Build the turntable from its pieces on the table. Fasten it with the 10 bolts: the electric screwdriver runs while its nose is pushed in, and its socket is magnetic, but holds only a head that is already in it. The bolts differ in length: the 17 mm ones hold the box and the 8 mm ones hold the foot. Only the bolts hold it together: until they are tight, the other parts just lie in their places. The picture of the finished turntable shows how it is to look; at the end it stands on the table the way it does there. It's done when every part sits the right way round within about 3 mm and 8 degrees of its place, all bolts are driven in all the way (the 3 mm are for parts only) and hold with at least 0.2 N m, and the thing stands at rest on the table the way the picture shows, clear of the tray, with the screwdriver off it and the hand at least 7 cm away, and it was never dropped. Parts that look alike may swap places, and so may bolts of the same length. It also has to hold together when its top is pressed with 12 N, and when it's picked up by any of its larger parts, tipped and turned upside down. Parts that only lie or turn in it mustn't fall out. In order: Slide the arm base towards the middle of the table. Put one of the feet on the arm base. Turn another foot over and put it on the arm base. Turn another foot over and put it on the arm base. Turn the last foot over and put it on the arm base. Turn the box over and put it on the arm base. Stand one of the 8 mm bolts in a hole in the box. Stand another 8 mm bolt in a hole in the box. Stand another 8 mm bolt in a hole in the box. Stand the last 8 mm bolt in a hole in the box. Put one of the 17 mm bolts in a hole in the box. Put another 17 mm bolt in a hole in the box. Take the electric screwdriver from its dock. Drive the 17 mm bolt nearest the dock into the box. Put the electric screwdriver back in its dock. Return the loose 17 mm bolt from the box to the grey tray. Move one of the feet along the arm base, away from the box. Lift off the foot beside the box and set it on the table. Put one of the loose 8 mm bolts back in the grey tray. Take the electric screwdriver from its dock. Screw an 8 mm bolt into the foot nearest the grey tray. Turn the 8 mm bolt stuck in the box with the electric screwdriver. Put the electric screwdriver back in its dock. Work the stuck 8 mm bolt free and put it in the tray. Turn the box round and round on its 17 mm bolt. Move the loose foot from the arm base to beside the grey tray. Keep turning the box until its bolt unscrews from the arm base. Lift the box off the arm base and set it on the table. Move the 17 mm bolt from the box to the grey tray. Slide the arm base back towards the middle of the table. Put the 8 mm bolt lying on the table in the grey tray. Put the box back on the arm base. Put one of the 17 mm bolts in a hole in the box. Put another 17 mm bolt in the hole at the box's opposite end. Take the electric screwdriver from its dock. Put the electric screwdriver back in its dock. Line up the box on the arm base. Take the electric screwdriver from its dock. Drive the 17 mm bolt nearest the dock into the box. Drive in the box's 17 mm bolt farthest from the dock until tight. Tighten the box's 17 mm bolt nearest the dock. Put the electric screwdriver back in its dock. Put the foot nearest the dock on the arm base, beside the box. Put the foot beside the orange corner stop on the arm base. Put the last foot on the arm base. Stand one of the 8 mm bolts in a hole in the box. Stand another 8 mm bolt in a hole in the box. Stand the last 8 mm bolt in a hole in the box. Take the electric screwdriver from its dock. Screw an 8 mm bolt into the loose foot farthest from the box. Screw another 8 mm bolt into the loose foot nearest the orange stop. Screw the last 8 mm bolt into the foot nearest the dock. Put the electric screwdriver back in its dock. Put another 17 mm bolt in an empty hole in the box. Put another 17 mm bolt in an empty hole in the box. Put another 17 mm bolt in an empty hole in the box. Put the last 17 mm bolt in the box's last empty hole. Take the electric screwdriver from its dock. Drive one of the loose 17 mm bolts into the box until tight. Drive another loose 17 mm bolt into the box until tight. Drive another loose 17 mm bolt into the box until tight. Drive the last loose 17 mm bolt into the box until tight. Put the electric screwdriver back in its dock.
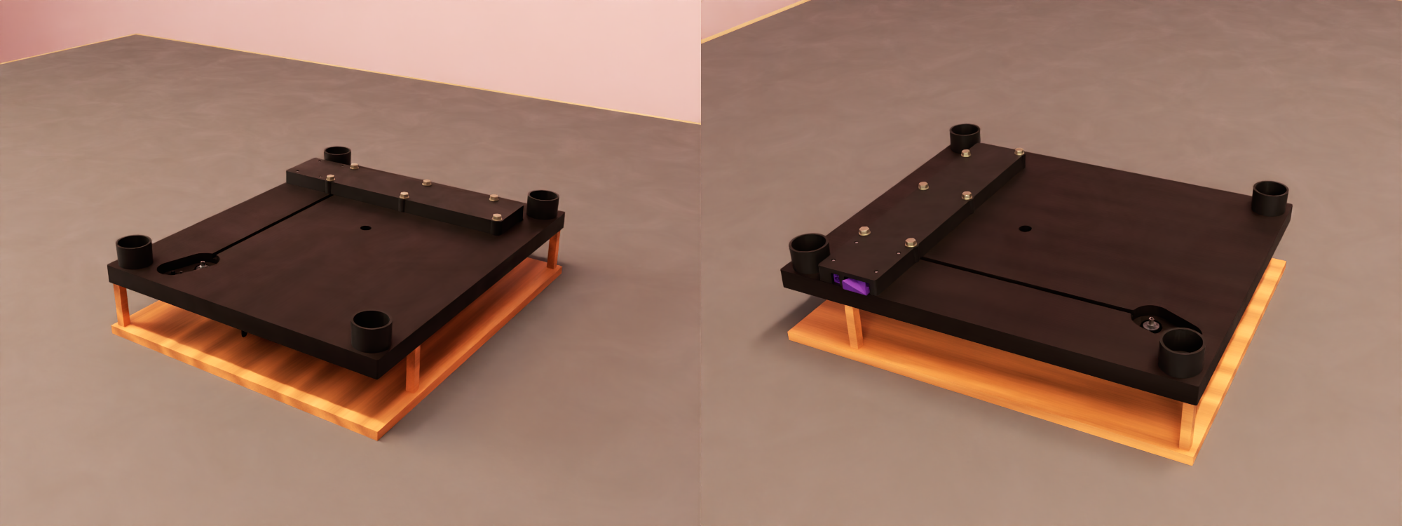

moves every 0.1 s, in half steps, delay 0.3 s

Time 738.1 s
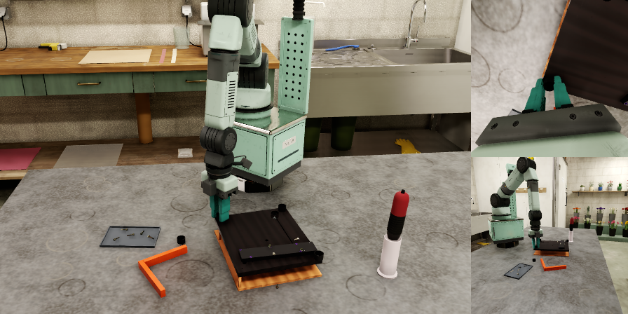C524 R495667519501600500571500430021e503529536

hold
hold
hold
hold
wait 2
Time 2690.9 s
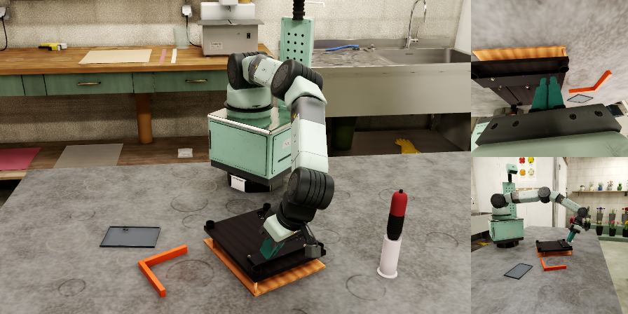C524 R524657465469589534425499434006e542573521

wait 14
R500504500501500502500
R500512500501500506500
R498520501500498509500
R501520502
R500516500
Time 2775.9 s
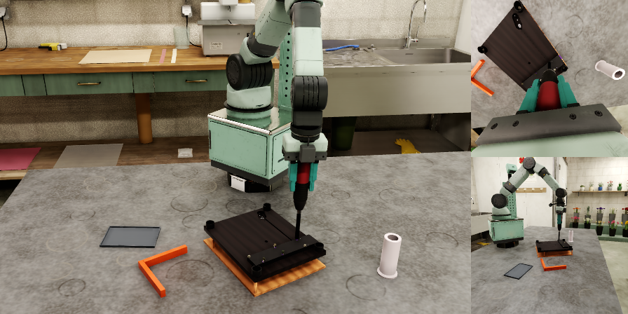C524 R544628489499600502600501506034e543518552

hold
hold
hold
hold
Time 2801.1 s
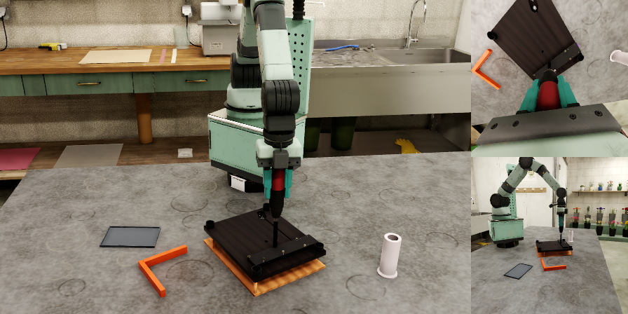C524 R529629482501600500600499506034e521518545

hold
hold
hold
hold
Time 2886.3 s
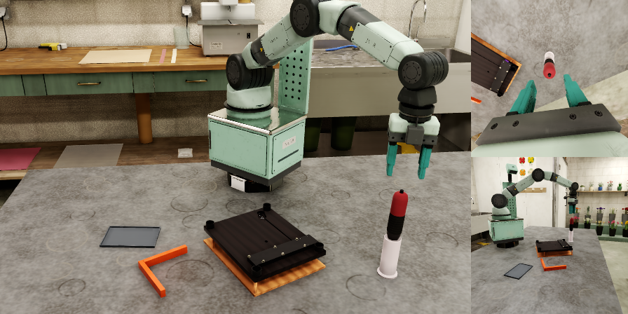C524 R599612476499600501597501478056e554534542

R420522522500522500500
R405538526500530500500
R405542526500532500500
R407542527500536500500
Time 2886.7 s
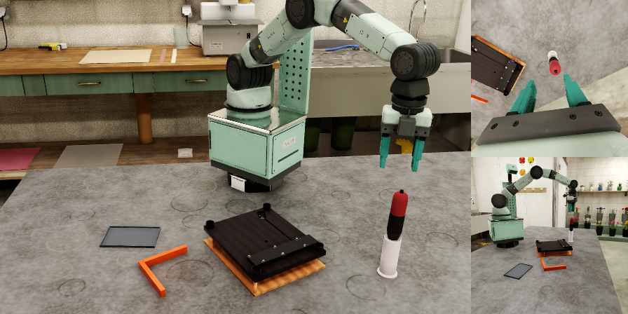C524 R591610479500600501595501470056e548526545

R405542526500538500500
R404544529502542499500
R406542525502544499500
R409540526500546500500
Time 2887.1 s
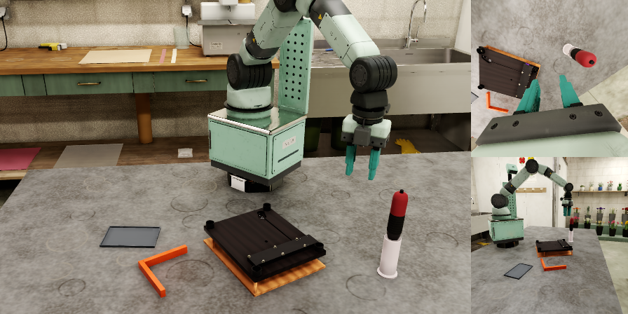C524 R572618484500600500585500448040e541519549

R403542527501548502500
R406542528501546502500
R406542525500546500500
R405544526500548500500
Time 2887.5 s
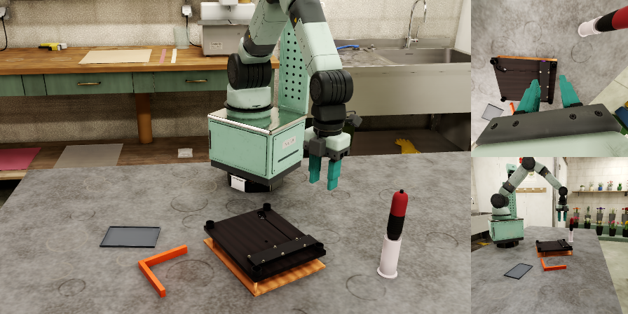C524 R552627490500600501565500424040e534516550

R406544525500546500500
R407544527500544500500
R406544528500544500500
R406542528501542502500
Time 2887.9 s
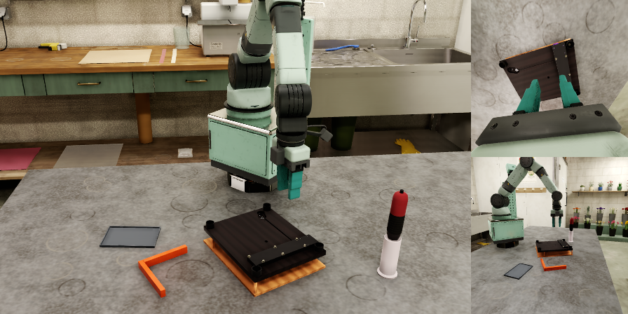C524 R533636495500600501536501407040e528516548

R409540526501540502500
R405540526500538500500
R405542526500534500500
R411544525500528500500
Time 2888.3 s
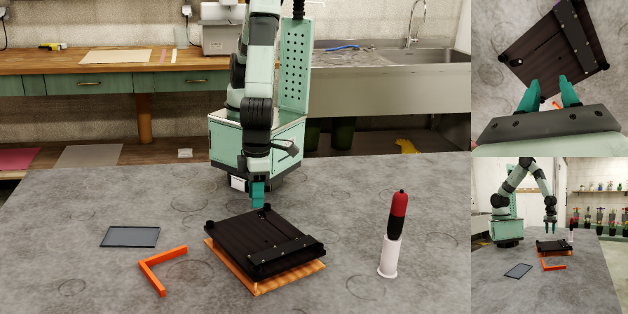C524 R511646501500600501502501400040e520519544

R424542520500522500500
R443542516500516500500
R468540509498510501500
R486530503
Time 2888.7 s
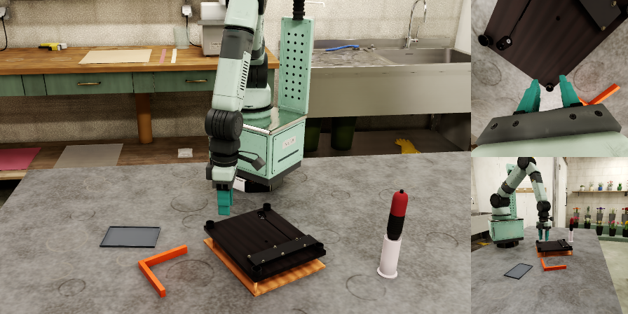C524 R495654506501600501482501402040e508524540

R497512502500502500500
hold
hold
hold
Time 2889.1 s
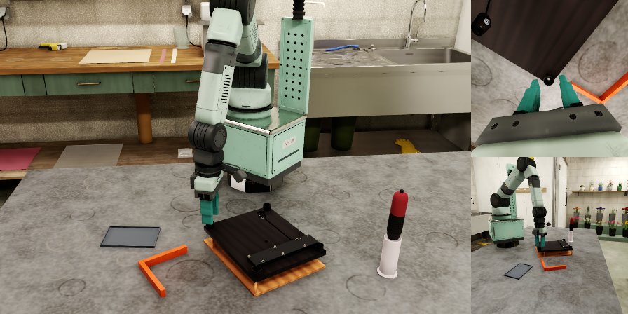C524 R489661508501600500476500403040e503528537

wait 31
R500506500501500502492
R498518501
R499526503
R499524503
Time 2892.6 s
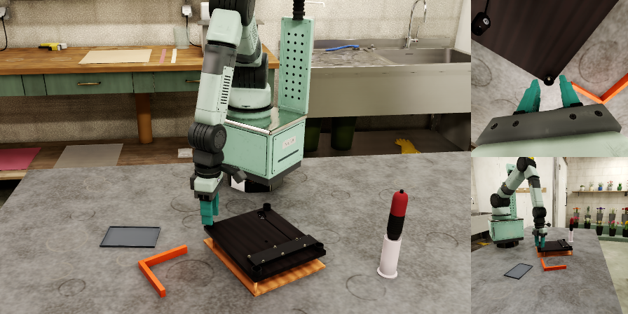C524 R489661508501600500476501403040e504528537

R498518501
R498512501
hold
R500502500
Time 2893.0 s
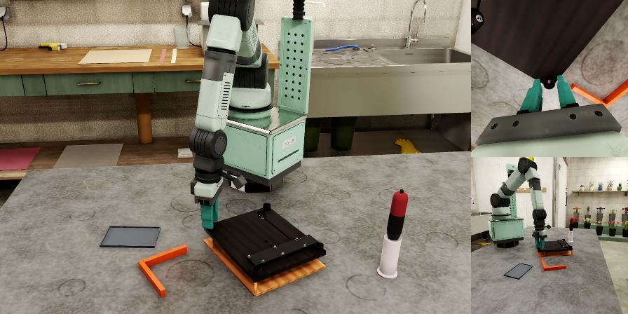C524 R488666508500600501476501403032e503531534

R500500500500500500468
hold
hold
hold
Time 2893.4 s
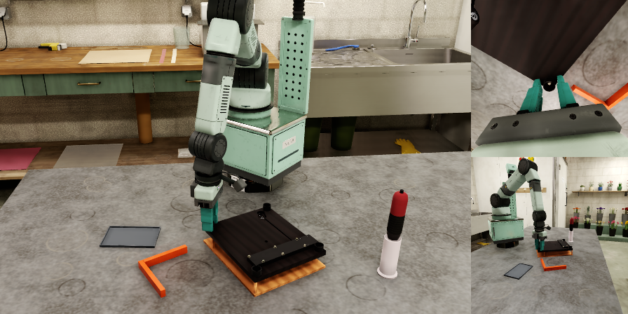C524 R488667508500600501476501403031e502532534

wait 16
R500498500
hold
hold
hold
hold
hold
hold
hold
hold
hold
hold
hold
hold
hold
hold
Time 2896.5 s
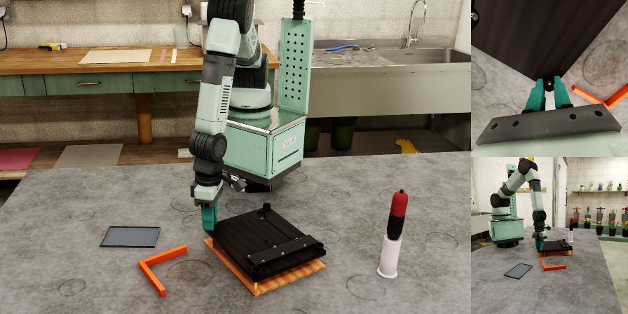C524 R488667508500600501476501403021e502532534

hold
hold
hold
hold
hold
hold
R500500500
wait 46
R500500500500500500519
hold
hold
hold
R500498500
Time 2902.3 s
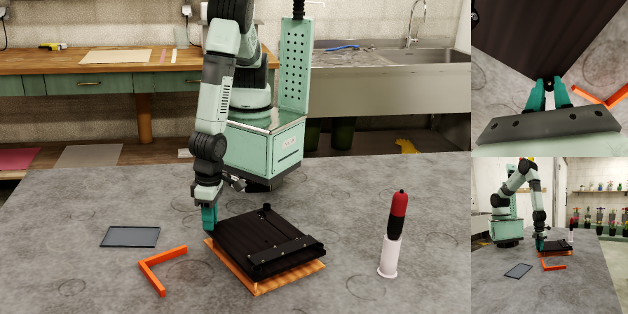C524 R488667508500600501476501403030e502532534

R500494500
R500484500
R500470500
R497452502
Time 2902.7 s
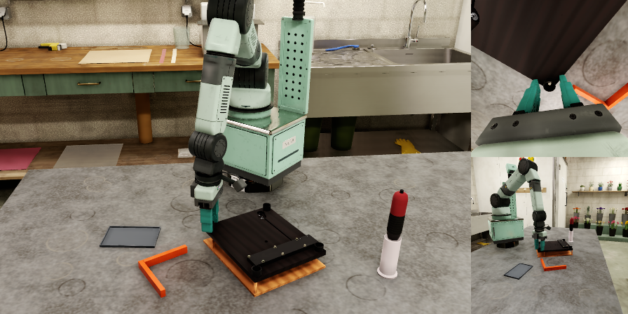C524 R488666508500600501476501403040e502532534

R493434504
R487418505
R482408508
R478408510
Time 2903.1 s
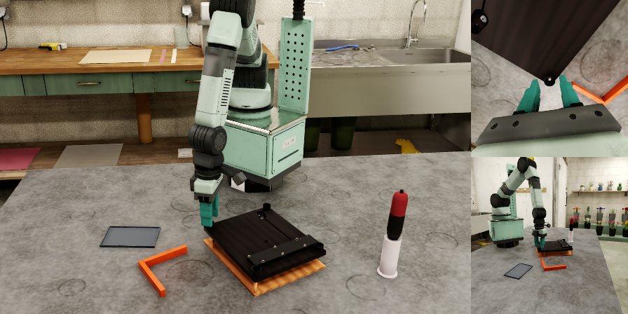C524 R488659508500600501476501403040e505525539

R475412509
R474424508
R481442506
R489464504
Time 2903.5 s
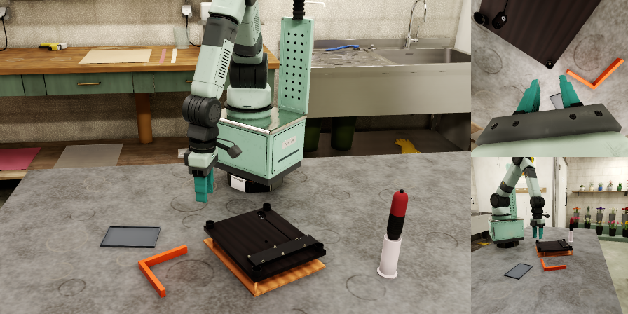C524 R484640510500600500476500403040e507513551

R495484503
R498496501
hold
hold
